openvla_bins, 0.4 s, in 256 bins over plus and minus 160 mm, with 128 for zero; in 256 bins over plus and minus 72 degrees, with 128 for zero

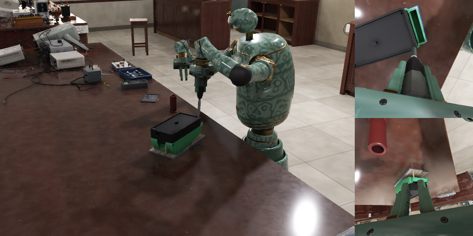R 39 -232 2276, 7 93 -37, 100 -4 8, 16. L 111 -137 1897, -5 95 32, 91 -9 41, 29. Base. Camera 843, -1 -93 -37

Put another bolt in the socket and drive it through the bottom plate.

128 128 128 128 128 128 36 122 130 122 132 130 124 44 128 128 128
